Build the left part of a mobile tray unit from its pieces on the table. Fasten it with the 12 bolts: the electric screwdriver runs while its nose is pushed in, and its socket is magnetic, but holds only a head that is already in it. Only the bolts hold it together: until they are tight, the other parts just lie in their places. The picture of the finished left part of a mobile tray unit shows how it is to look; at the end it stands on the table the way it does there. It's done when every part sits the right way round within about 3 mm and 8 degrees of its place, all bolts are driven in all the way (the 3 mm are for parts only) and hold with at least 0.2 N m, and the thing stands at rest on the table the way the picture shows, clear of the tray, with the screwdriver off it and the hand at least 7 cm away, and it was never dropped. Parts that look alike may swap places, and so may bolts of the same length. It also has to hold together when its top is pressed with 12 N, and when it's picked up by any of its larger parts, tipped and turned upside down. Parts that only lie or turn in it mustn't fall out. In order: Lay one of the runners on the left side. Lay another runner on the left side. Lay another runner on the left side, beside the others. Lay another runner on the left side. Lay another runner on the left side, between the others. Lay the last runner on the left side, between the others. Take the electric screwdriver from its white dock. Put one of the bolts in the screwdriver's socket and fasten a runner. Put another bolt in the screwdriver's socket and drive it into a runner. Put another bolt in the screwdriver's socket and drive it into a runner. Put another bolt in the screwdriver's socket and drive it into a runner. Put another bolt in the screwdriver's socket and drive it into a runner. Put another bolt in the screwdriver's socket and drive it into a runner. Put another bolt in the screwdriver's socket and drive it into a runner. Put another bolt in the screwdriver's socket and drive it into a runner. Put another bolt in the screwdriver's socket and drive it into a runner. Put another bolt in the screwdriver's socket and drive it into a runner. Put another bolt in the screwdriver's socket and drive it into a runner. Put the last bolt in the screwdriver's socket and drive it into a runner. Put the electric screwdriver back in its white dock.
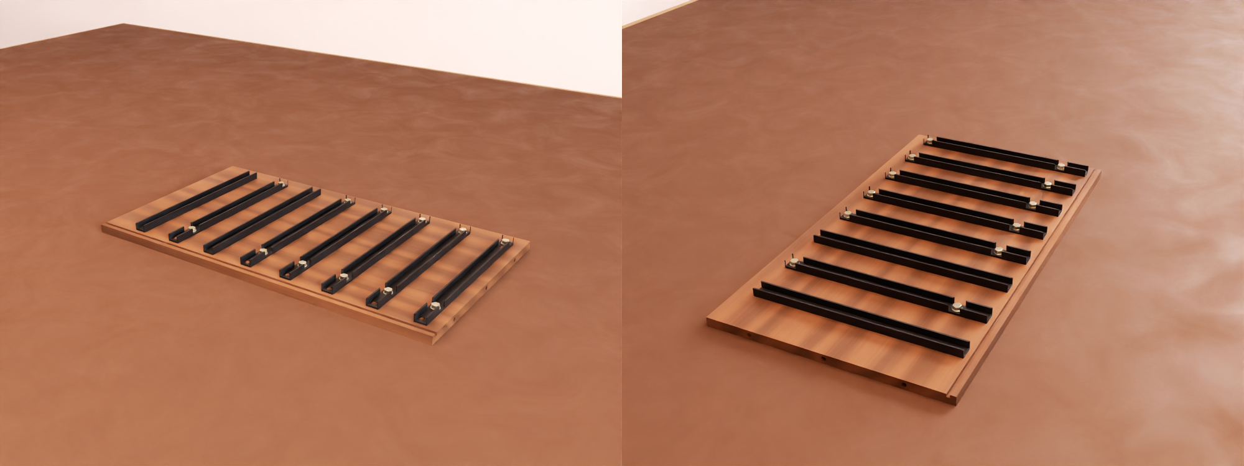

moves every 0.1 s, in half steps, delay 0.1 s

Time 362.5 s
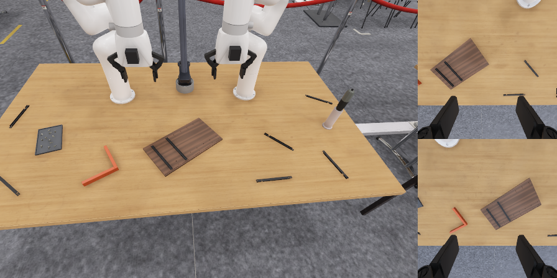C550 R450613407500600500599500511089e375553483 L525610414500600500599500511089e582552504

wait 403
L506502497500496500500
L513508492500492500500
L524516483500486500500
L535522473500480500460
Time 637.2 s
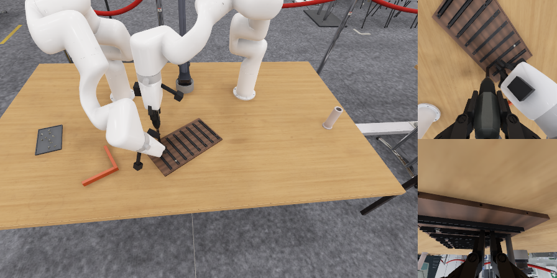C550 R463683388532583546418500557008e400565430 L459645399499600500498500400029e544559461

hold
hold
hold
hold
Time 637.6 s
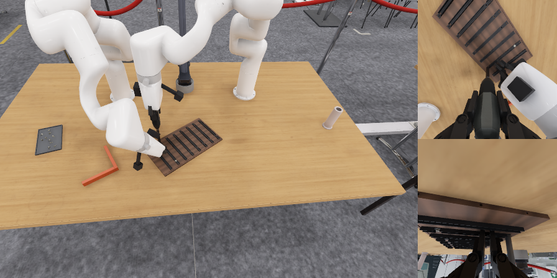C550 R463683388532583546418500557008e400565430 L459645399499600500498500400030e544559461

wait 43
L502510504
L502508502
L502502502
L502498500
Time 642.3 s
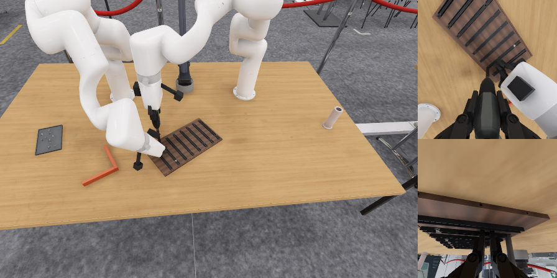C550 R463683388532583546418500557008e400565430 L459645399499600500498500400030e544559461

L500486500
L498472498
L503456496502506498500
R496506502 L511452495500510498500
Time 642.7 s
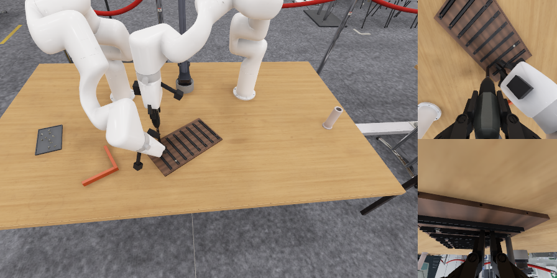C550 R463683388532583546418500557008e400565430 L459641399499600500497500400030e544559462

R496498502 L524458495500516500500
R494486503 L528458494500524502500
R486472500496498501500 L535462493500532500500
R473462495492496499506 L539464493500536500500
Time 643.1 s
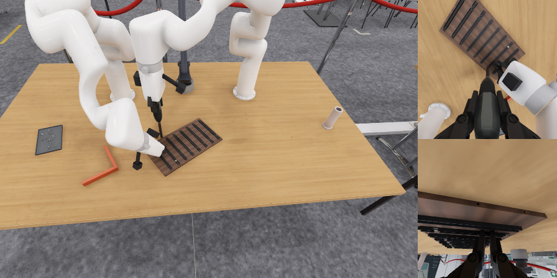C550 R462682388532583546418500557008e400563433 L464632398499600501483501402030e547556465

R453466496488494500500 L539464489500536500500
R437470496484492500500 L538466483500536500500
R419474498478488499500 L529464478502536500500
R405478496476486499497 L519462475500536500500
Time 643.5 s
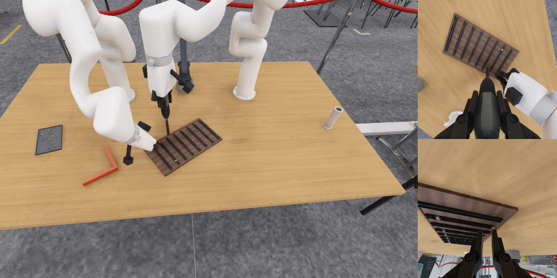C550 R451675387530587539415506552014e398556444 L472625395499600501457500410030e550554468

R395482495474484501500 L510464470500536498500
R395486495472482502500 L498466468500538500500
R395492497474482503500 L484468468500538500500
R385494497474484503500 L474468467500538500500e486528451
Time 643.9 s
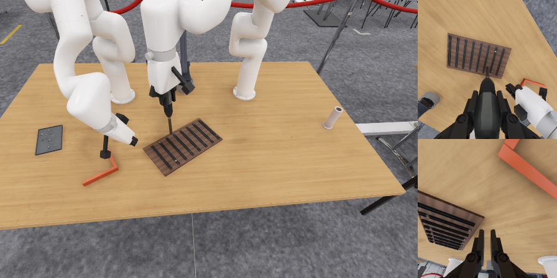C550 R430671387526594524409515539011e399551458 L473618389500600501434501425030e549557463

R385494497472482506500 L470474468500536500500
R387494498472482506500 L472480469500532500500
R389494498475482507500 L475486475500528500500
R389496500475484507500 L476494485500522500500
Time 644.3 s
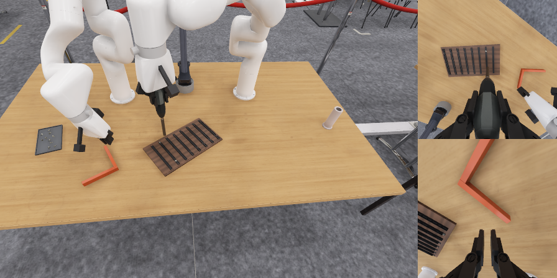C550 R405670386521597508405518524011e400549468 L467613382500600501417501444030e544564453

R393500499475482507500 L485500490500514500500
R391506500475482509500 L491506493500508500500
R393508498475482511500
R397510497475482511500 L498504500
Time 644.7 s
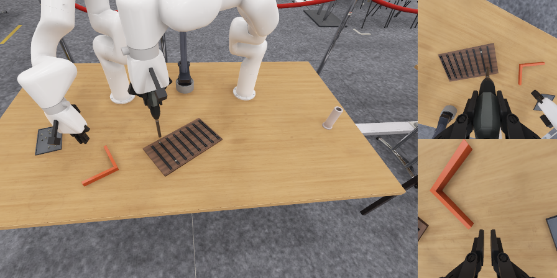C550 R382670386515599492402516508011e399549471 L464614380500600501412501452030e542567451

R397510499477482511500 L500500500498500500500
R393510498477482513500
R401512495477484513500
R411518495479486513500
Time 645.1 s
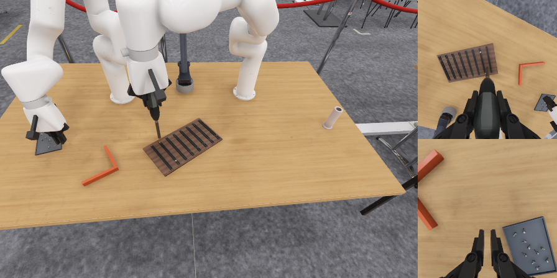C550 R360672385509597478401508492011e394549468 L464614380500600500412500452030e542566451

R431524495485490510500
R449532496489492507500
R474534499
R488530498
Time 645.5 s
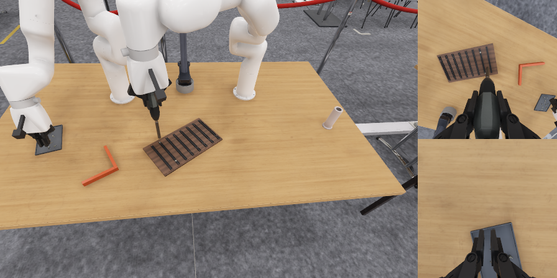C550 R346678385506595468401501485011e388551460 L464614380500600501412500452030e542566451

R499520496498500502500
R502516498
R502508500
hold
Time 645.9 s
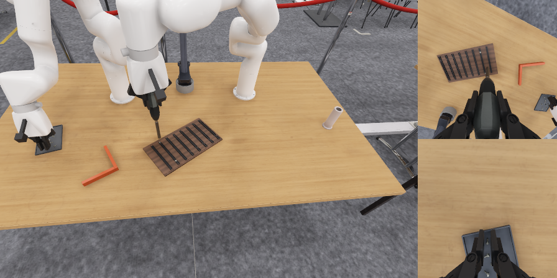C550 R346682385505594468401500484011e387552457 L464614380500600501412501452030e542566451

hold
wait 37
R500502500
R500506500
R500510500500502500500
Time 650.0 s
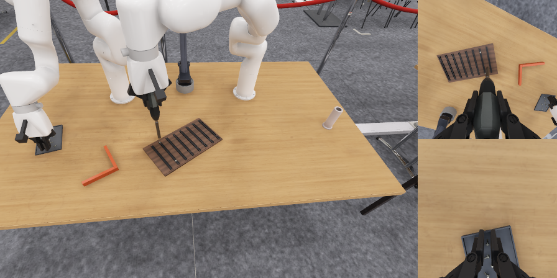C550 R346682385505594468401500485011e386552457 L464614380500600501412501452030e542566451

R500510500
R500510498
hold
R500506500
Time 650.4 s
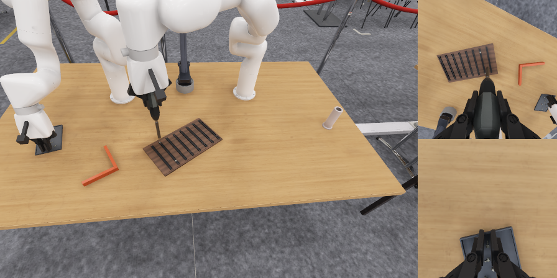C550 R346684384505594468401500485011e385553455 L464614380500600501412501452030e542566451

hold
hold
hold
R502502500500500500495
R502502500500500500495
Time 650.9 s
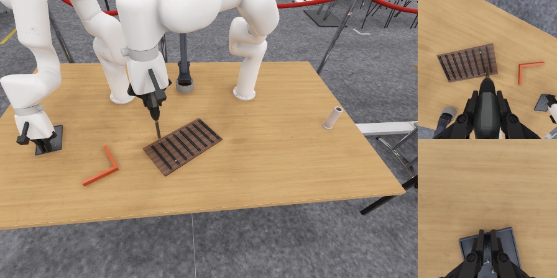C550 R346685384504594468401500486011e385553455 L464614380500600501412501452030e542566451

R502502500500500500490
hold
hold
hold
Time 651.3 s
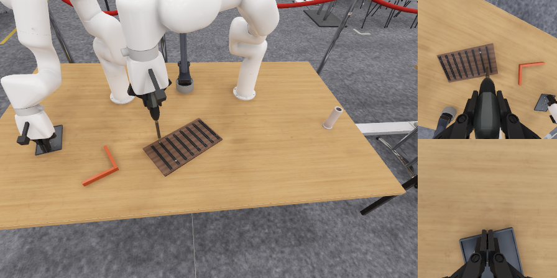C550 R346685384504594468401500486002e385553455 L464614380500600501412501452030e542566451

hold
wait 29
R500498500 L500498500500498500500
R500492500 L500498500500496500500
R502482500502500500500 L500496502500490500500
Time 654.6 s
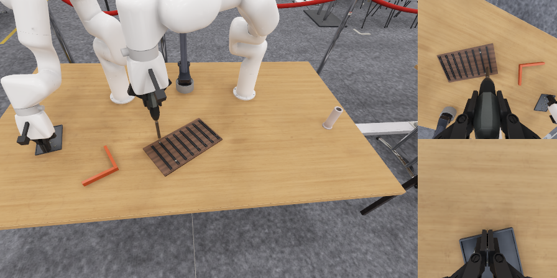C550 R346685385505595468401500485002e386553455 L464614380500600501413501451030e542566451

R506472497504502498500 L500496502500484500500
R520468497505504495500 L500494502500478500500
R540466497511506491500 L500496502500472500500
R562468494519508488500 L500494500500468500500
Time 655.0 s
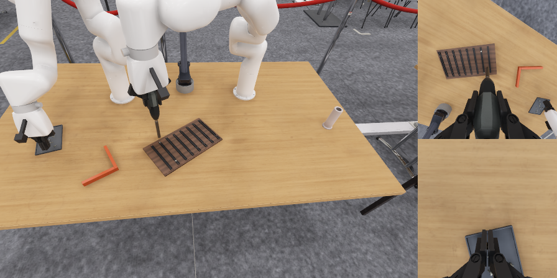C550 R349679384506595471401503487002e390551461 L464614381500600501420501440030e542566452

R582470492524512485500 L498494500500466500500
R597474490528514484500 L500494498500466500500
R601476489532514482500 L502492500500466500500
R605478487534516482500 L502492500500466500500
